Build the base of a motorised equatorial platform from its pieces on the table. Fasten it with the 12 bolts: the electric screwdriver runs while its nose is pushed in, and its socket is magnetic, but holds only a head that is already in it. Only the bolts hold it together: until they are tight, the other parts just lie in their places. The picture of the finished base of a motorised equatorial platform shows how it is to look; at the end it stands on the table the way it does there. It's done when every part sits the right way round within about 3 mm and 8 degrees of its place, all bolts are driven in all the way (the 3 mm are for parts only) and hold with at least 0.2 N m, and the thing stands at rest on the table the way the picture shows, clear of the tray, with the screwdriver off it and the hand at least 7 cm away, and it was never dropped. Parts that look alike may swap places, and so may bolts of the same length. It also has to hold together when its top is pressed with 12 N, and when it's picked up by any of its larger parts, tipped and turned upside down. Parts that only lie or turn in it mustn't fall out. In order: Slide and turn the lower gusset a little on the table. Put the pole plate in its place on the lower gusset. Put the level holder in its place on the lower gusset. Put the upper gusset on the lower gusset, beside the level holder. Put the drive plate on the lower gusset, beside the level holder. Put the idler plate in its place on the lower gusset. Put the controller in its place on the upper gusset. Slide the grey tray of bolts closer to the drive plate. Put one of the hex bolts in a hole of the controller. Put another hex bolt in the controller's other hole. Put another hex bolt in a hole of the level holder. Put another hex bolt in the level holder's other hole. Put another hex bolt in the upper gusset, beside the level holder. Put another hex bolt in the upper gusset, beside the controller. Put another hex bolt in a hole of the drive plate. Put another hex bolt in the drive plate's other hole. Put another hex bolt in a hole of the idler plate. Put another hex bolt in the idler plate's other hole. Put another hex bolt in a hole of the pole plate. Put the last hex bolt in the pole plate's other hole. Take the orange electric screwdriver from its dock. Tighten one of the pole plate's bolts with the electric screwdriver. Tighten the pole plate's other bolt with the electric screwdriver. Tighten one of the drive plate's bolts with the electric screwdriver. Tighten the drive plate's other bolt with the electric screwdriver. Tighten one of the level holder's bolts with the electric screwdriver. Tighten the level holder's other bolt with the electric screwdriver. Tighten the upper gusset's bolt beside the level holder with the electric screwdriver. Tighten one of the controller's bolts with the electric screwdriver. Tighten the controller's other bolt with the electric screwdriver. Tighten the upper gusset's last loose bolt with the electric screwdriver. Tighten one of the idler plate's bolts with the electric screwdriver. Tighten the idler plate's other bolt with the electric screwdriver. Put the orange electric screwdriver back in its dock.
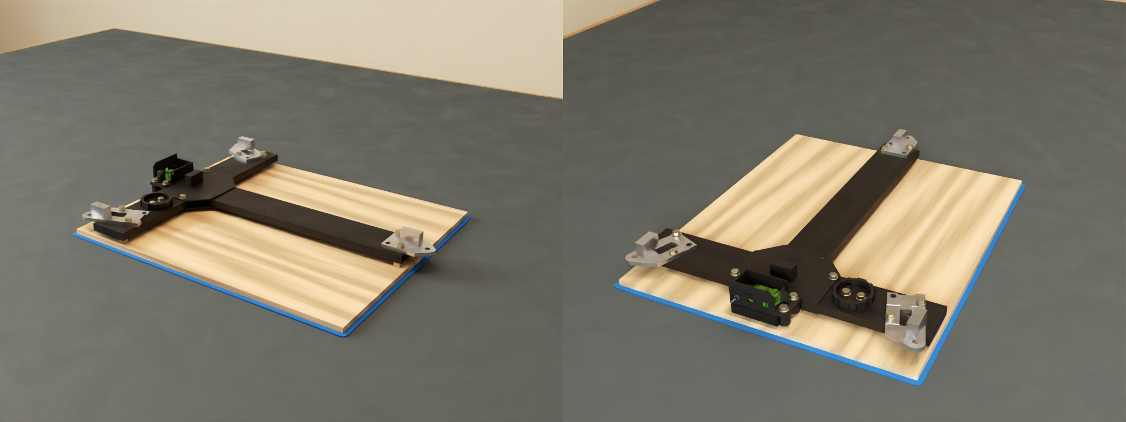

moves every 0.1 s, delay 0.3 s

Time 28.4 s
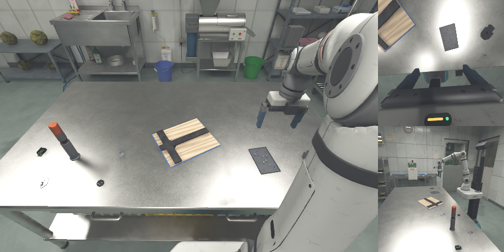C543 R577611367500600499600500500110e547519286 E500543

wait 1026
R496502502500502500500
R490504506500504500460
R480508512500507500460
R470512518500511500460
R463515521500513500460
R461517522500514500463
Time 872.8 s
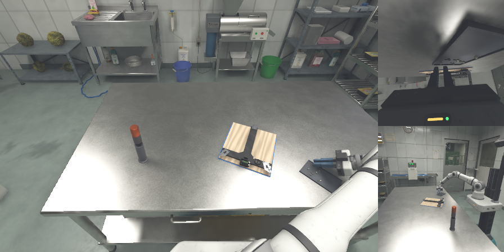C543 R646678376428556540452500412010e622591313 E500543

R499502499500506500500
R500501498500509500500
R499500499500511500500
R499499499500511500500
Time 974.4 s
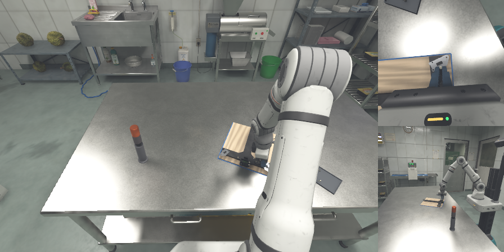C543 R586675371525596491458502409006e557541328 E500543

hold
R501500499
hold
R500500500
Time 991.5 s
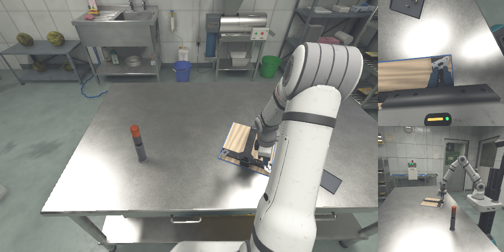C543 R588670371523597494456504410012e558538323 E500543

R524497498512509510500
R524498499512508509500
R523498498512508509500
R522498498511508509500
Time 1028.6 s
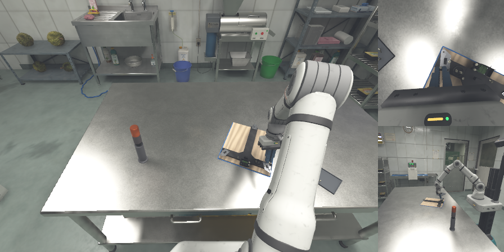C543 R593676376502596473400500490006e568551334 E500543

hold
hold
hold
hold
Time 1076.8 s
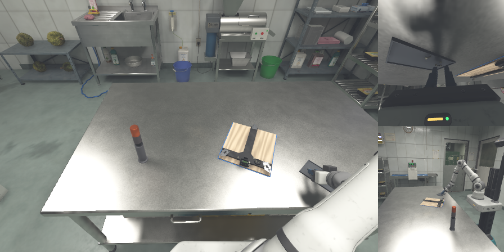C543 R638676365504569572400500505017e604550303 E500543

R499503500500495500500
R499503500500495500500
R499502500500496500500
R500503500500496500500
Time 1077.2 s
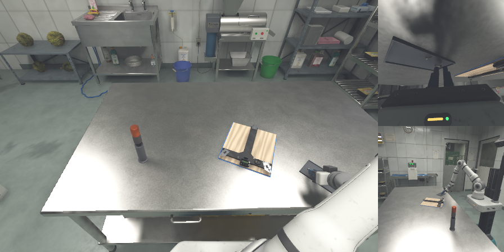C543 R638677365499569573400500499010e605552303 E500543

R500504500500497500500
R500504500500498500500
R500504500
R500504500
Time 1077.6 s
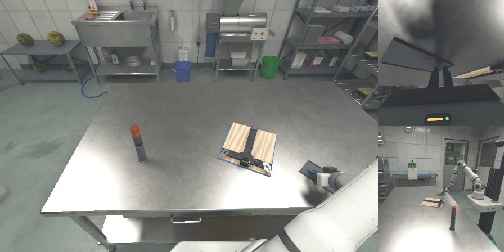C543 R638679365495569573400500493010e607554303 E500543

R500504500
hold
hold
hold
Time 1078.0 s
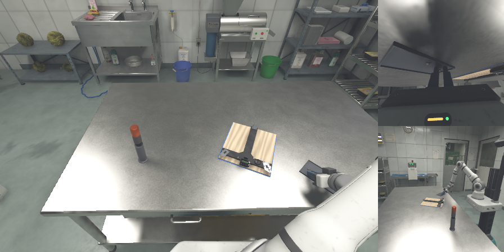C543 R638680365495569573400500492010e608555303 E500543

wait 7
R500502500499500500497
hold
hold
R500502500500500500497
hold
hold
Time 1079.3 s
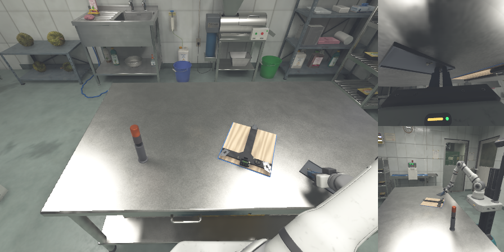C543 R638680365495569573400500493007e608555303 E500543

hold
R500502500499500500505
hold
hold
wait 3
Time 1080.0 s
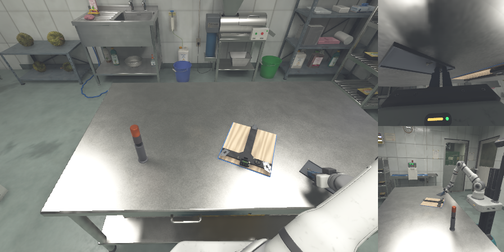C543 R638680365494568573400500492006e608555303 E500543

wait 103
R500499500
R500495500
R498489501500499499500
R496485501500497498500
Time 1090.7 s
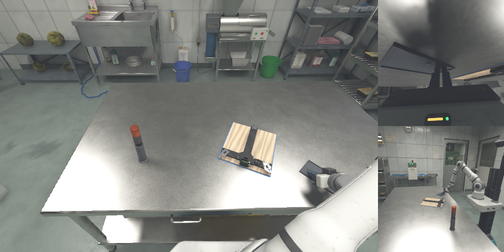C543 R638680365494569573400500492006e608555303 E500543

R492485502500494495500
R487489503499490492500
R484493504499487490500
R483494505500486489500
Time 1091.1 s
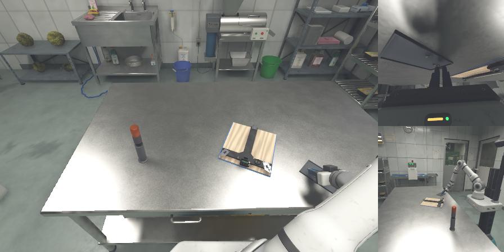C543 R636675365494569572401504488006e604550302 E500543

R482495505500485489500
R481496505499485488500
R482497505499485489500
R482496505500486489500
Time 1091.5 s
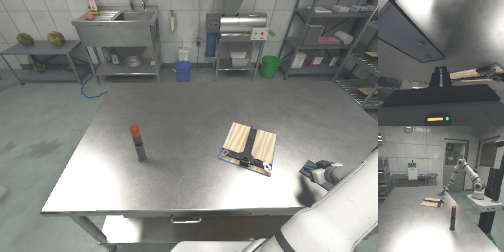C543 R629672367491571570406518470006e600547303 E500543

R482496504501486489500
R482496504500485489500
R483496505500485489500
R483496505501485489500
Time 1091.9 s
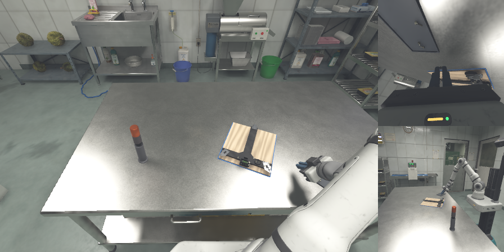C543 R621671369489573568419533451006e595544305 E500543

R482497504501485489500
R482498505500485490500
R483497505500485490500
R483497504501484489500
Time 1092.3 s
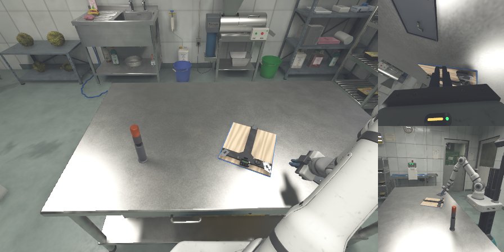C543 R613669371486575565442547433006e590541307 E500543

R484498504501485489500
R483498505501485490500
R483498505501485490500
R483498505502484490500
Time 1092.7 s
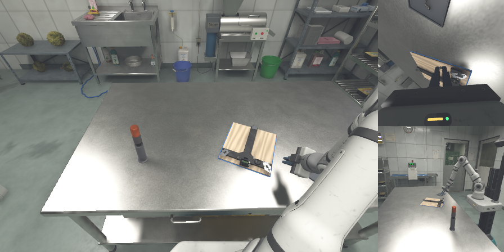C543 R606668373483577562468555423006e585539308 E500543

R483498505502484490500
R483498504501485490500
R483498504501485490500
R483499505502484491500
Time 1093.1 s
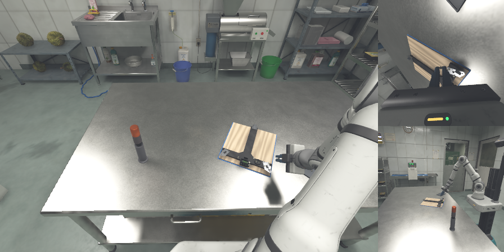C543 R599667375481578560492560420006e582538309 E500543

R484499505502484491500
R484499504502484490500
R483499504502484490500
R483500504502485491500
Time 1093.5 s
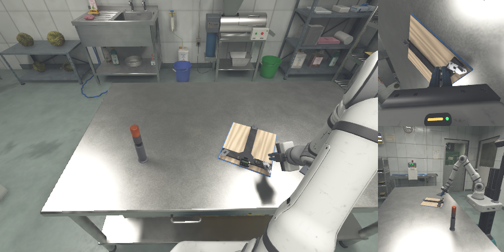C543 R592667377479579557520561423006e578537311 E500543

R483500504502485491500
R484500505502484491500
R484500505503484491500
R484500505503484491500
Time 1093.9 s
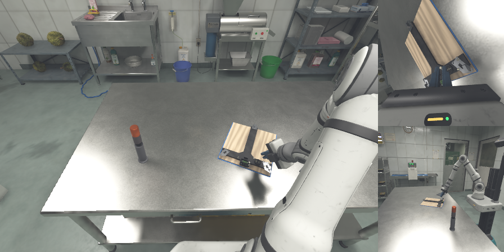C543 R584667379478581554549557434006e572535313 E500543

R483500504502484491500
R483501504502484491500
R484501505503484491500
R484501504503484492500
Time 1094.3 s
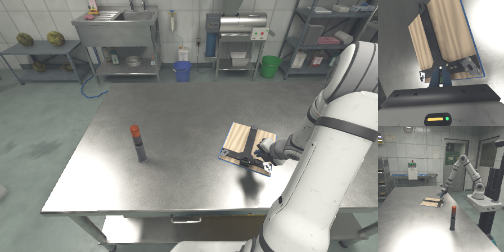C543 R577667381476582552569552449006e570535314 E500543

R483501504503484492500
R483501504503484491500
R484501505503484491500
R484501505503483492500
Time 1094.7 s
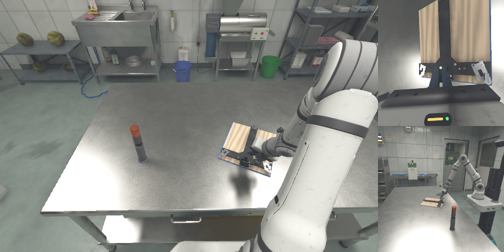C543 R570667383475583549585543470006e566535316 E500543

R484502504503483492500
R484502504503484492500
R483502504503484492500
R484501504503484492500
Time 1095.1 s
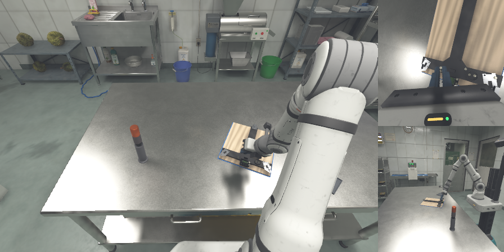C543 R562668385474585546595531498006e561535319 E500543

R484501504503484492500
R484502504504484492500
R483503504504484493500
R485504504503485493500
